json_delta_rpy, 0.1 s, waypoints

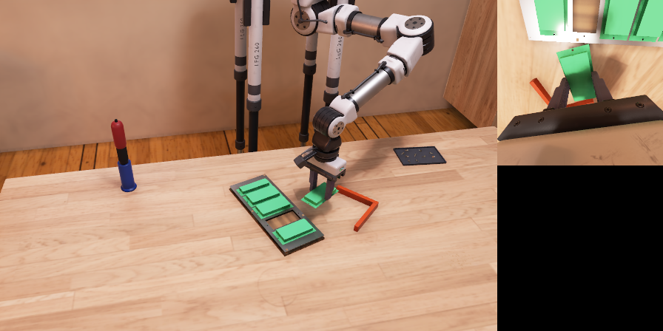R 704 -95 73, 0 0 -100, -84 -55 0, 42. Base. Camera 1641 -502 894, -79 17 -59, 21 98 0

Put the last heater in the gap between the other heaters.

{"arm": {"position": {"x": 18.3, "y": -80.5, "z": 0.2}, "rotation": {"roll": 0.1, "pitch": 0.2, "yaw": -10.6}, "grip": 0.29}, "base": {"forward": -0.1, "left": 0.1, "turn_left": 0.0}}
